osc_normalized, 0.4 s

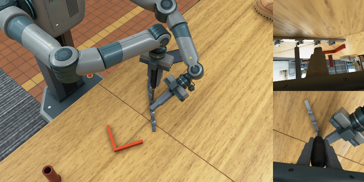R 661 26 170, -1 1 -100, 97 25 -1, 28. L 698 -15 43, -29 -80 -53, 94 -34 0, 0. Base. Camera 1058 -569 1020, -39 47 -79, 76 65 0

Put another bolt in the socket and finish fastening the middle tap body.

[0.002, -0.001, -0.035, 0.000, 0.000, 0.000, 0.70, 0.000, 0.000, 0.000, 0.000, 0.000, 0.000, 1.00, 0.000, 0.000, 0.000]
